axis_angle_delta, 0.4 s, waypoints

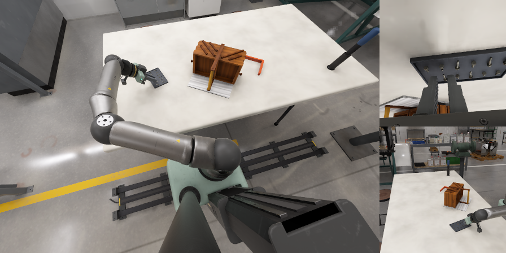R 602 185 36, 14 -65 -74, 98 22 0, 13. Base. Camera -11 134 622, 39 -11 -91, -28 -96 0

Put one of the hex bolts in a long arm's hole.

position: 0.1 0.1 -1.8
base: 0.0 0.0 0.0
